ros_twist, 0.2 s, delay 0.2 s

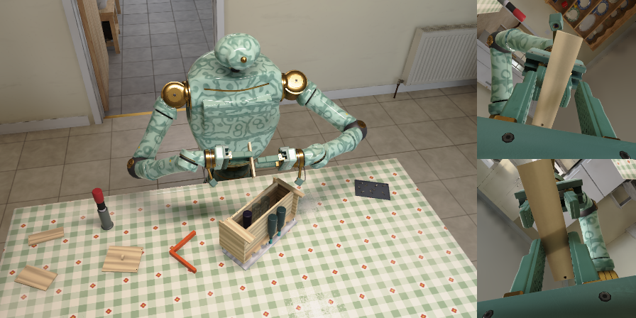R 412 -10 345, 0 100 -4, -47 -4 -88, 27. L 437 28 331, 0 -100 0, 50 0 86, 44. Base. Camera 1486 -245 1318, -73 14 -67, 17 98 1

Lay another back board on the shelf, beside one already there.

right_twist: {linear: {x: 0.135, y: -0.016, z: -0.101}, angular: {x: -1.14, y: -0.82, z: 0.33}}
right_gripper: {position: 0.000}
left_twist: {linear: {x: 0.005, y: 0.095, z: 0.003}, angular: {x: 0.00, y: 0.00, z: 0.00}}
left_gripper: {position: 0.044}
cmd_vel: {linear: {x: 0.000, y: 0.000}, angular: {z: 0.00}}
